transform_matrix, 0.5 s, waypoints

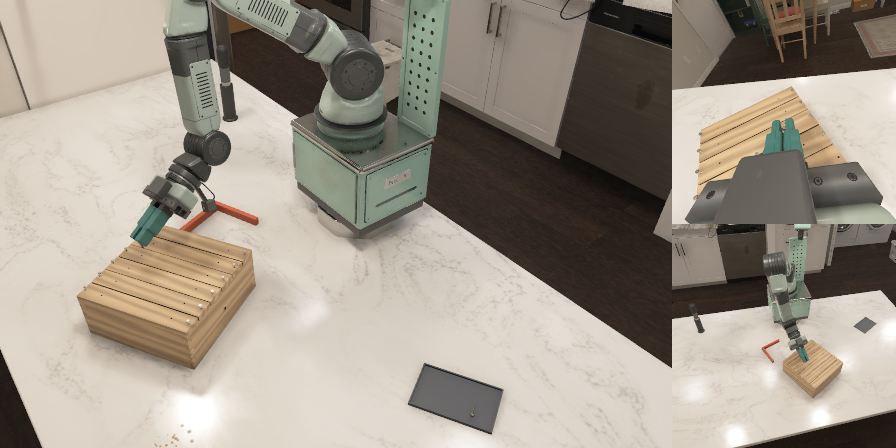R 511 -36 163, 84 23 -50, 22 -97 -7, 6. Camera 762 914 913, -48 -62 -62, -79 61 0
matrix: 0.502 0.224 0.835 0.511 0.054 -0.972 0.229 -0.036 0.863 -0.070 -0.500 0.163; gripper: 0.006

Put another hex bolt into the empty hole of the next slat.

matrix: 0.384 0.116 0.916 0.492 0.064 -0.993 0.099 -0.107 0.921 0.021 -0.388 0.139; gripper: 0.000
